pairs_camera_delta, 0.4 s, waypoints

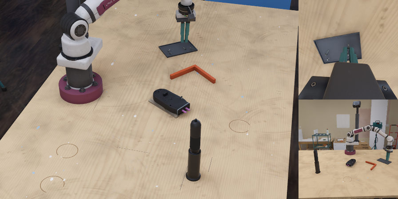R 155 -266 2207, -1 79 61, 99 -7 10, 6. Camera 1160, -1 -80 -60

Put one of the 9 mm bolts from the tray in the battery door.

position x=+3 y=+62 z=-132 rotation rx=-23.4 ry=+6.5 rz=+15.5 grip=-6
